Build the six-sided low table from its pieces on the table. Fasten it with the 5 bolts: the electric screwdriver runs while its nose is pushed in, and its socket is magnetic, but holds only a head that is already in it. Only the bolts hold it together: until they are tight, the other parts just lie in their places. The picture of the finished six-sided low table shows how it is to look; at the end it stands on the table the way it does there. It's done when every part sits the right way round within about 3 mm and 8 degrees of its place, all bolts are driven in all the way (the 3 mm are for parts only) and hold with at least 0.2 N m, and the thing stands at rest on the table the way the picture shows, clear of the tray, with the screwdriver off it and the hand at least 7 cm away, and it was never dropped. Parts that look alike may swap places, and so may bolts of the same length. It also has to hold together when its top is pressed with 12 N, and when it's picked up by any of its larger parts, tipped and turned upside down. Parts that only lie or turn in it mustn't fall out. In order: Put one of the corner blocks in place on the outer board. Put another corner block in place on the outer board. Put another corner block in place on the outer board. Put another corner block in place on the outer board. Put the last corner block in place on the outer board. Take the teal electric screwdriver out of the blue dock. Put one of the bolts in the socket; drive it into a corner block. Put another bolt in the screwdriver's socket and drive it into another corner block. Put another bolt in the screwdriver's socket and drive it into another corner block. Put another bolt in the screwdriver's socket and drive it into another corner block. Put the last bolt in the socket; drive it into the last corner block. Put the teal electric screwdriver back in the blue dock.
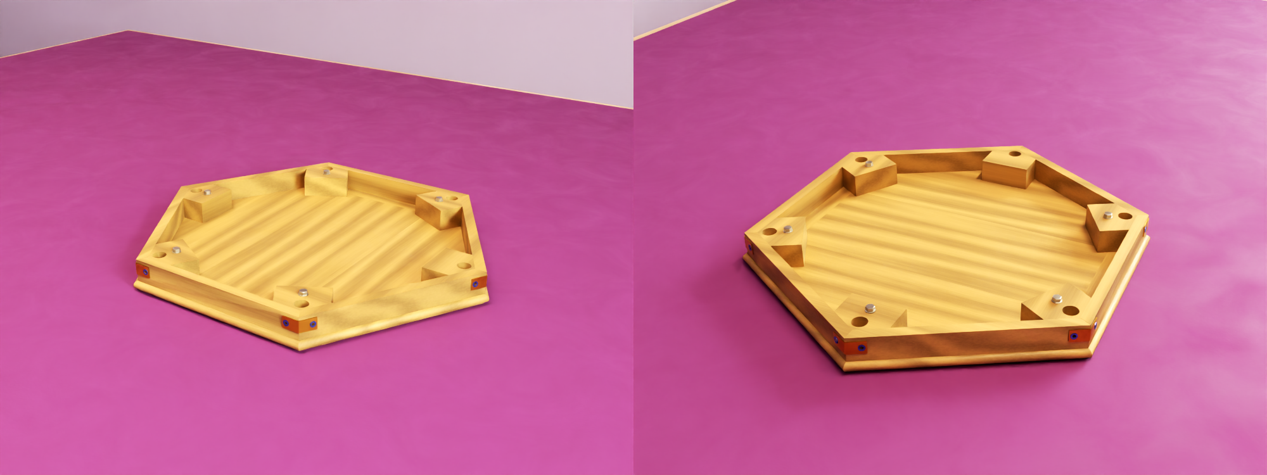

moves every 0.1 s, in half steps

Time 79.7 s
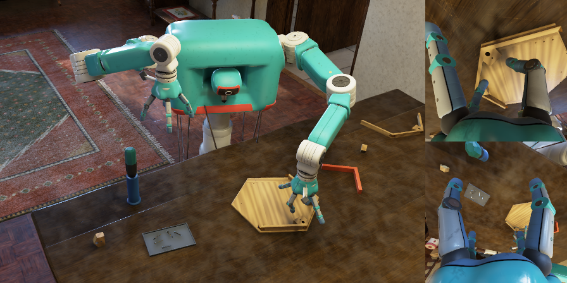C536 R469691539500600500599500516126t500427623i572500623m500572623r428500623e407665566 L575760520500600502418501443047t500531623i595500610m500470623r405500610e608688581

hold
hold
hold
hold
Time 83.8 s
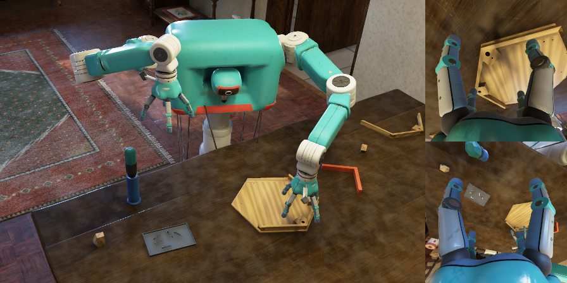C536 R469691539500600500599500516126t500427623i572500623m500572623r428500623e407665566 L575760520500600502418501443126t500570624i575500622m500430624r426500622e608688581

hold
hold
L505496507t500494500i494500500m500505500r506500500
L524496524500496500500t500487500i487500500m500512500r512500500
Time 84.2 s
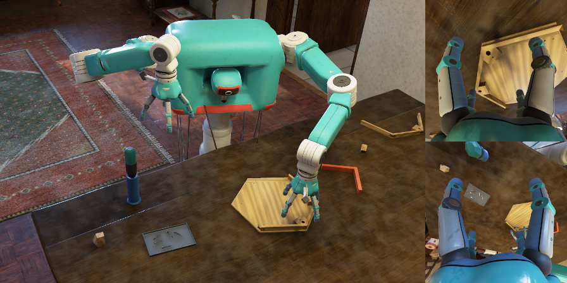C536 R469691539500600500599500516126t500427623i572500623m500572623r428500623e407665566 L576760521500600501418501443125t500569623i570500623m500431624r431500623e609688581

L545496546t500488500r512500500
L563496563500494500500t500491500i489500500m500510500r511500500
L567496572500492500500t500494500i489500500m500510500r511500500
L571498574500494500500t500495500i488500500m500511500r511500500
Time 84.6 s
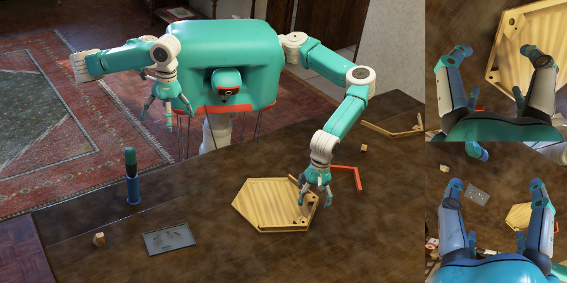C536 R469691539500600500599500516126t500427623i572500623m500572623r428500623e407665566 L590760534500600501421501439099t500557624i555500623m500444624r445500623e626685590

L573500575500494500500t500495500i489500500m500511500r511500500
L573498575500492500500t500494500i489500500m500511500r511500500
L575498575500492500500t500493500i488500500m500511500r511500500
L573496575500494500500t500492500i488500500m500511500r512500500
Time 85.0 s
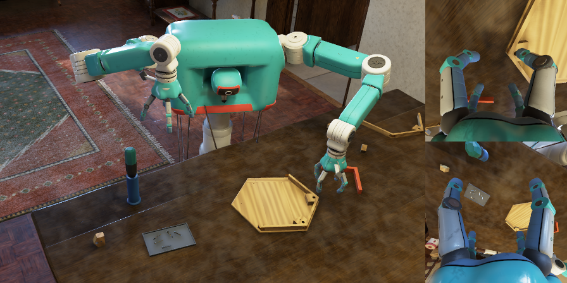C536 R469691539500600500599500516126t500427623i572500623m500572623r428500623e407665566 L604760548500600500424500435082t500551624i544500623m500455624r456500623e642681605

L573494577502494500500t500492500i488500500m500512500r512500500
L571494576502494500500t500491500i488500500m500512500r512500500
L573494575500494500500t500490500i487500500m500513500r513500500
L573494573500492500500t500488500i488500500m500513500r512500500
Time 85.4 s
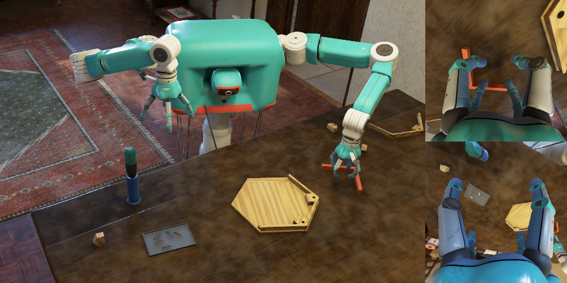C536 R469691539500600500599500516126t500427623i572500623m500572623r428500623e407665566 L623759567500600500428500431055t500539624i528500624m500471624r471500624e653677623

L573496573500492500500t500487500i494500500m500506500r506500500
L573498575500494500500t500487499i495500499m500506499r505500499
L573498575500494500500t500497499i496500499m500504499r504500499
L571494574500494500500t500491496i483500493m500517493r517500493
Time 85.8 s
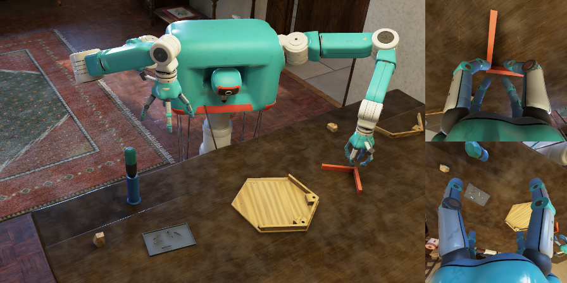C536 R469691539500600500599500516126t500427623i572500623m500572623r428500623e407665566 L639760583500600500431500427036t500527623i522500623m500478623r478500623e658672642

L571492574502492500500t500483492i472500485m500528485r528500485
L571492574502492500500t500477488i468500478m500532478r532500478
L571496574500494500500t500484492i480500486m500520486r520500486
L569496574500494498500t500510507i517500508m500485507r484500508
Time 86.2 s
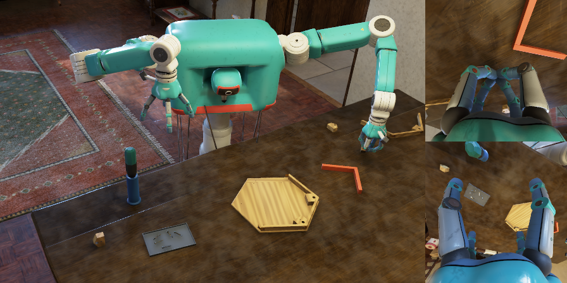C536 R469691539500600500599500516126t500427623i572500623m500572623r428500623e407665566 L654759599500600501435500424002t500509615i505500615m500493616r495500615e658666658

L569496574500492500500r483500508
L569498572500492500500t500511507
L569498572500494500500
L569496572500494500500i503500501
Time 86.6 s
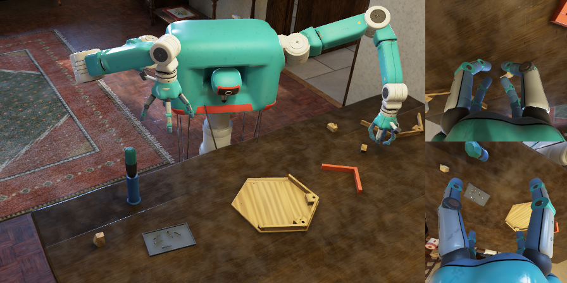C536 R469691539500600500599500516126t500427623i572500623m500572623r428500623e407665566 L670759615500600500440500420029t500521623i521500623m500479623r479500623e656661669

L573496575500494500500
L573496577500494500500
L573496575500492498500e492496525
L573496575500492498500
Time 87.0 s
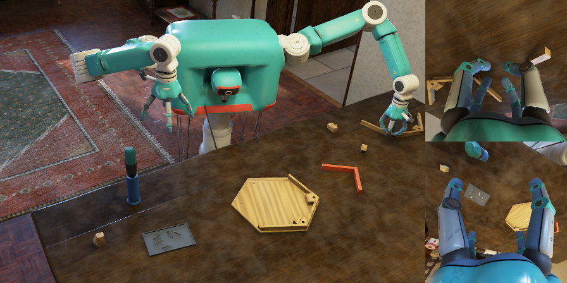C536 R469691539500600500599500516126t500427623i572500623m500572623r428500623e407665566 L684759630500600501444501417029t500522623i521500623m500479623r478500623e653658675

L573496573500494500500
L575498575500494500500
L572498570500494500500
L564496567500494500500
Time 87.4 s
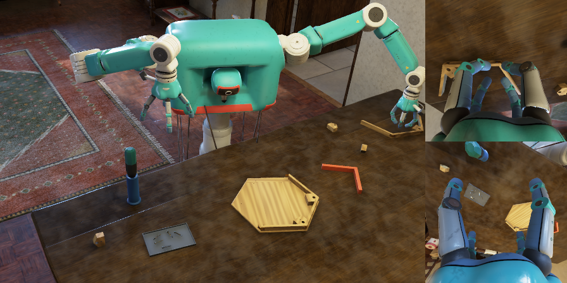C536 R469691539500600500599500516126t500427623i572500623m500572623r428500623e407665566 L702759647500600500449500414029t500522623i521500623m500479623r478500623e653659676

L555496560500496500500
L545498546500496498500
L533498534500496498500
L517496519
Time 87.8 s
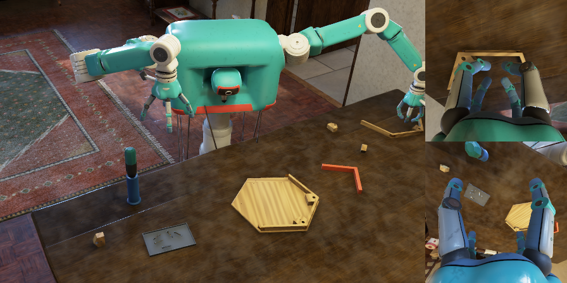C536 R469691539500600500599500516126t500427623i572500623m500572623r428500623e407665566 L711759656500600500451500413029t500522623i521500623m500479623r478500623e655662673

L505496507
hold
hold
hold
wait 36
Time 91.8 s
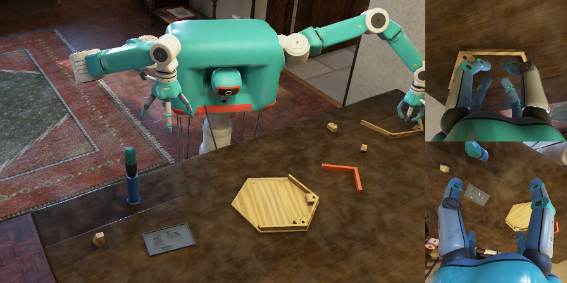C536 R469691539500600500599500516126t500427623i572500623m500572623r428500623e407665566 L711759657500600500451500413029t500522623i521500623m500479623r478500623e655662673

L502500500
L509516497
L515536492500502500500
L516546490
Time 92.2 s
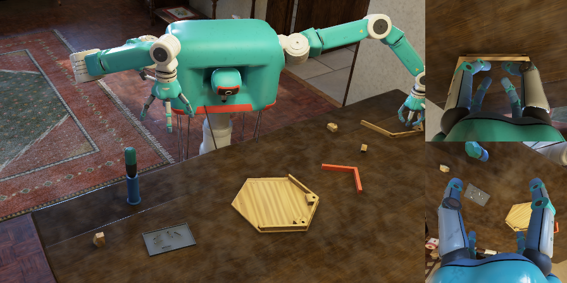C536 R469691539500600500599500516126t500427623i572500623m500572623r428500623e407665566 L713765655500600500450500413029t500522623i521500623m500479623r478500623e657665669

L512548490
L507540495
L504532499500500500500
L502526500
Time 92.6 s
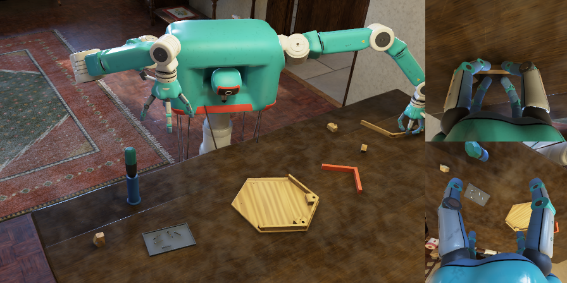C536 R469691539500600500599500516126t500427623i572500623m500572623r428500623e407665566 L715774654500600500450500413029t500522623i521500623m500479623r478500623e659673662

L500520500
L500510500
hold
hold
Lt500496500i496500500m500503500r503500500
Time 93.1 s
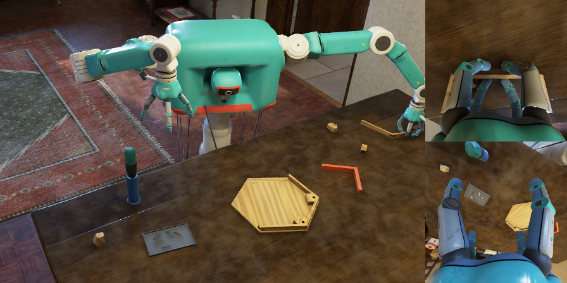C536 R469691539500600500599500516126t500427623i572500623m500572623r428500623e407665566 L715776654500600500450500413029t500522623i521500623m500479623r478500623e660676660

Lt500495500i495500500m500504500r504500500
Lt500495500
Lt500495500i495500500m500504500r504500500
Lt500495500i495500500m500504500r504500500
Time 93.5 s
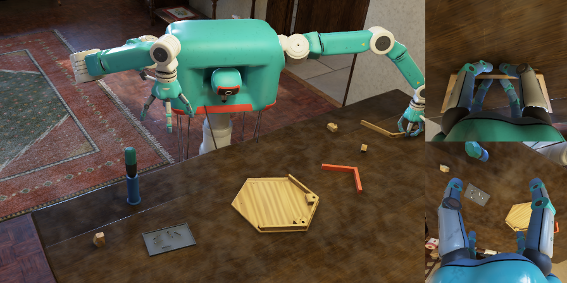C536 R469691539500600500599500516126t500427623i572500623m500572623r428500623e407665566 L715776654500600500450500413021t500517623i517500623m500482623r482500623e660676660

Lt500495500i495500500m500504500r504500500
Lt500495500i495500500m500504500r504500500
Li495500500m500505500r505500500
Lt500499500i498500500m500501500r501500500
Lt500495497i492500496m500507496r507500496
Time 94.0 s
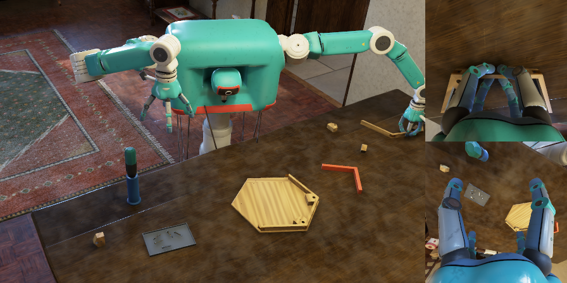C536 R469691539500600500599500516126t500427623i572500623m500572623r428500623e407665566 L715776654500600500450500413011t500511623i511500623m500486623r486500623e660675660

L500498502t500490494i486500491m500514492r513500492
Lt500487492i482500488m500518489r518500489
Li484500490r516500491
Lm500516491
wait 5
L500494502
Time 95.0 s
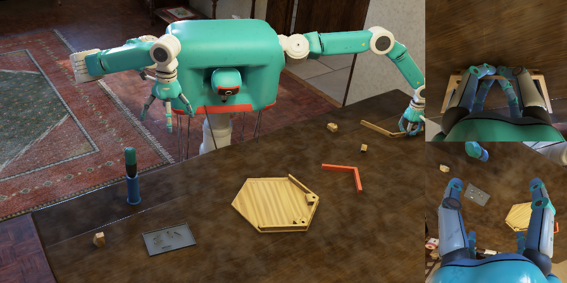C536 R469691539500600500599500516126t500427623i572500623m500572623r428500623e407665566 L715776654500600500450500413009t500510622i510500622m500487622r487500622e660676660

L500472502
L500442500
L491420494498504500500
L476414488500510502500
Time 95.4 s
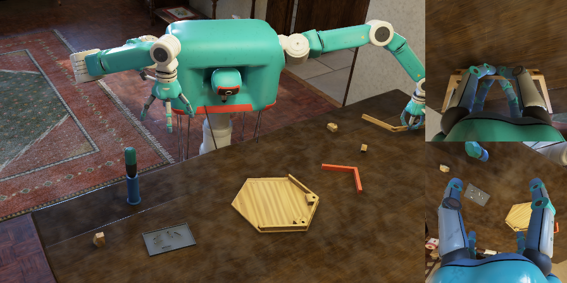C536 R469691539500600500599500516126t500427623i572500623m500572623r428500623e407665566 L714766653500600500449500414009t500510622i510500622m500487622r487500622e658668666

L449436476500518502500
L425468461500526500500
L414488454500530500500
L410494453500532500500
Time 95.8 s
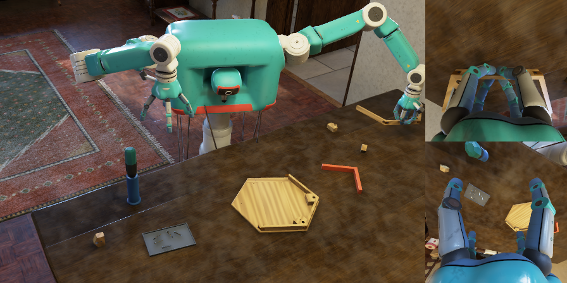C536 R469691539500600500599500516126t500427623i572500623m500572623r428500623e407665566 L699757646500600500435500424009t500510622i510500622m500487622r487500622e653658677

L410498453500532500500
L410500453500532502500m499516491
L411500451500532502500m499516491
L411498451500530500500m499516491
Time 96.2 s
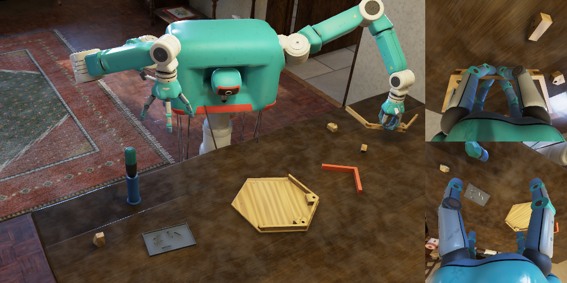C536 R469691539500600500599500516126t500427623i572500623m500572623r428500623e407665566 L682758636500600500420500440009t500510622i510500622m500487622r487500622e650655680

L409498451500530500500m499516491
L407496450500532502500m499516491
L409496451500532502500m499516491
L410496453500532500500t500490494m499516491
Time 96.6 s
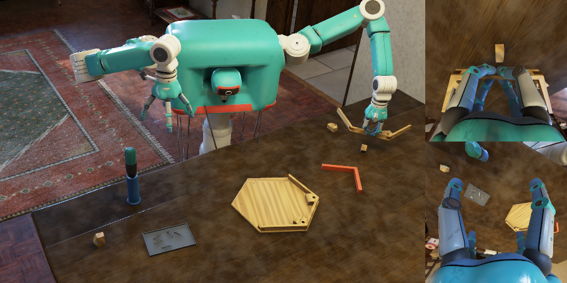C536 R469691539500600500599500516126t500427623i572500623m500572623r428500623e407665566 L660758624500600500407500464009t500510622i510500622m500487622r488500622e651655677

L410496455500530500500m499516491
L412496455500530502500m499516491
L412496455500532502500m499516491
L412496455500532500500m499516491
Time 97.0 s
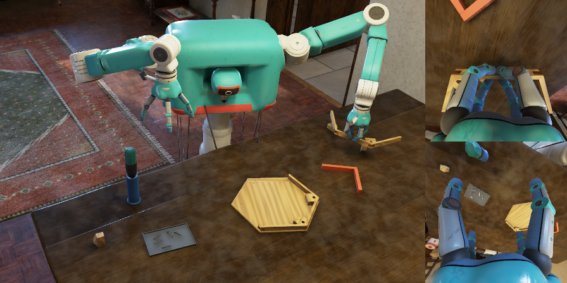C536 R469691539500600500599500516126t500427623i572500623m500572623r428500623e407665566 L642758615499600500401499484008t500510622i510500622m500488622r488500622e655660669

L412496453500532500500m499516491
L413496451500532500500m499516491
L410494453500532500500m499516491
L408492455500530500500m499516491e505542410
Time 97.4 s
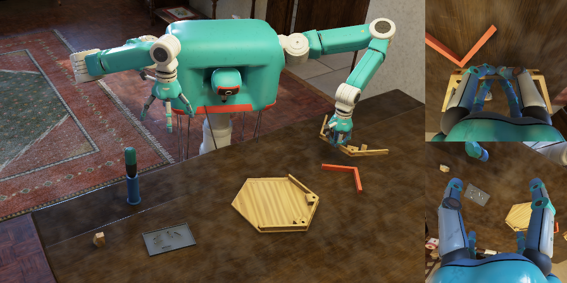C536 R469691539500600500599500516126t500427623i572500623m500572623r428500623e407665566 L620757603500600501401500512008t500510622i510500622m500488622r488500622e659669654

L408496455500530502500m499516491
L408498453500532502500m499516491
L408500455500532500500m499516491
L410498455500532500500m499516491
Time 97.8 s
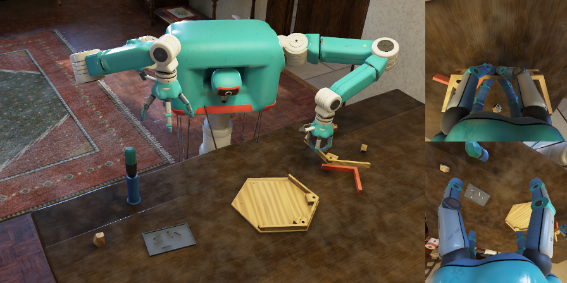C536 R469691539500600500599500516126t500427623i572500623m500572623r428500623e408665566 L600758593499600501406499535008t500510622i510500622m500488622r488500622e656679631

L410496453500532500500m499516491
L408496453500530500500m499516491e446526398
Re498498502 L410496455498530500500m499516491
L412496453498532500500m499516491e435520412
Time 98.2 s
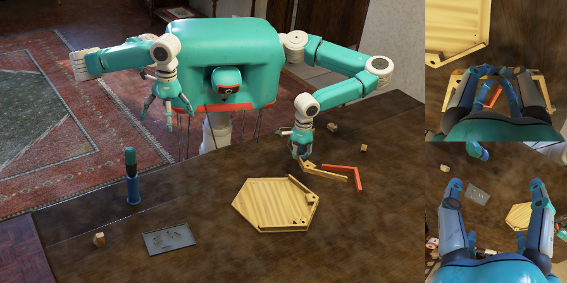C536 R469690539500600500599500516126t500427623i572500623m500572623r428500623e407664566 L580757582500600500418500557008t500510622i510500622m500488622r488500622e645686609

R500500502500500500500 L414498456500532500500m499516491
L413494451500532502500m499516491
L410496455500532502500m499516491
L409496451498532500500m499516491
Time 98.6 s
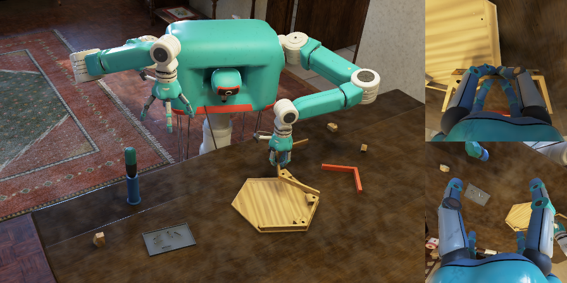C536 R469691539500600500599500516126t500427623i572500623m500572623r428500623e407664566 L561758571499600501434499575008t500510622i510500622m500488622r488500622e629690592

L408496453498530500500m499516491
L410496457500530500500m499516491
L414498458500530500500m499516491
L418502458498530502500m498516491
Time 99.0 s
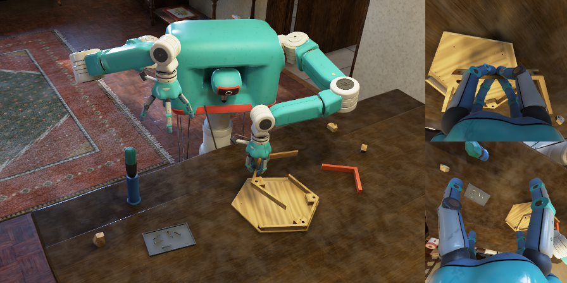C536 R469691539500600500599500516126t500427623i572500623m500572623r428500623e407664566 L541758561500600501453499588008t500510622i510500622m500488622r488500622e609692582

L434514467498524502500m498516491
L455526477498516500500m498516491
L476532488500508500500m498516491
L492532497m498516491
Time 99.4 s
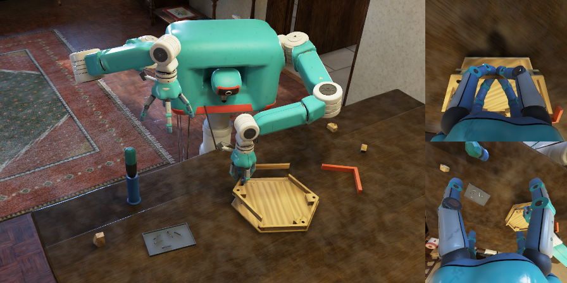C536 R469691539500600500599500516126t500427623i572500623m500572623r428500623e407664566 L530763555500600501466499594008t500510622i510500622m500488622r488500622e597695579

R500496502 L500520500m498516491
Lm498516491
L500498502498500500500m498516491
Lm498516491
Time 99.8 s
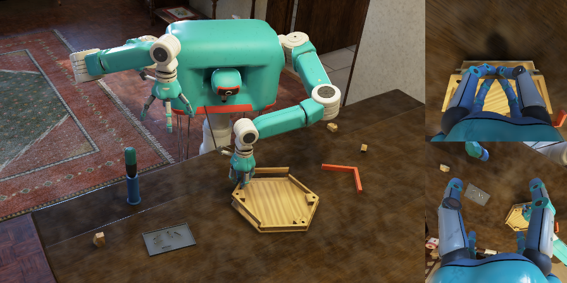C536 R469691539500600500599500516126t500427623i572500623m500572623r428500623e407664566 L530766555500600501466499594008t500510622i510500622m500488622r488500622e596697579

Lm498516491
Lm498516491
Lm498516491
Lm498516491
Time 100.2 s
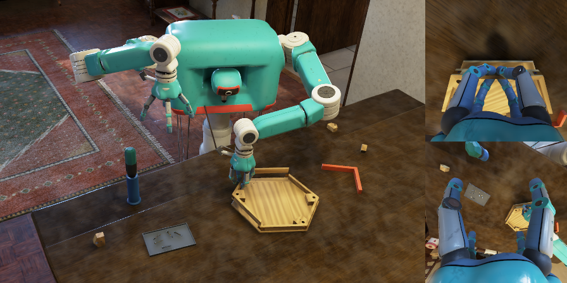C536 R469691539500600500599500516126t500427623i572500623m500572623r428500623e407664566 L530767555500600501466499594008t500510622i510500622m500488622r488500622e596697579

Lm498516491
Lm498516491
Lm498516491
Lm498516491
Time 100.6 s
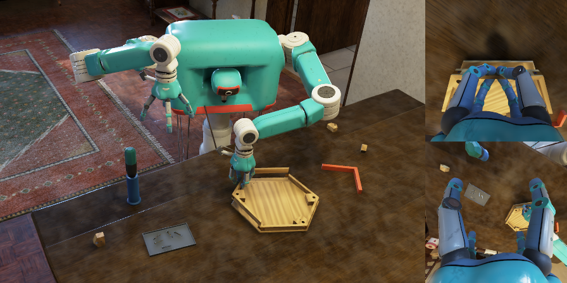C536 R469691539500600500599500516126t500427623i572500623m500572623r428500623e407664566 L530767555500600501466499594008t500510622i510500622m500488622r488500622e596697579

Lm498516491
Lm498516491
Lm498516490
Lt499490495i485499491m498516490
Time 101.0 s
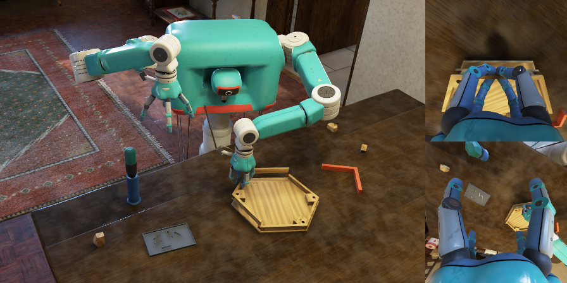C536 R469691539500600500599500516126t500427623i572500623m500572623r428500623e407664566 L530767555500600501466499594008t500510622i510500622m500488622r488500622e596697579

Li485499491m498516490
Li485499491m498516491
Li485499491m498516490
Li485499491m498516490
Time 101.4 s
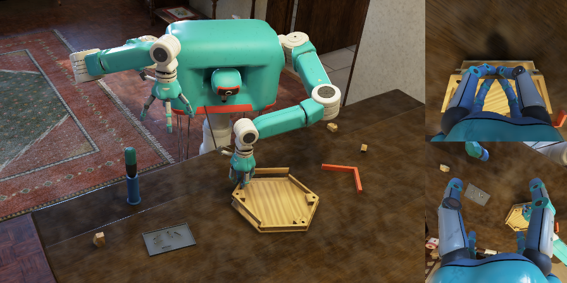C536 R469691539500600500599500516126t500427623i572500623m500572623r428500623e407664566 L530767555500600501466499594008t500510623i510500622m500488622r488500622e596697579

Lt499490494i485499491m498516490
Lt499490494i485499491m498516490
Lt499490494i485499491m498516490
Lt499490494i485499491m498516490
Lt499490494i485499491m498516490
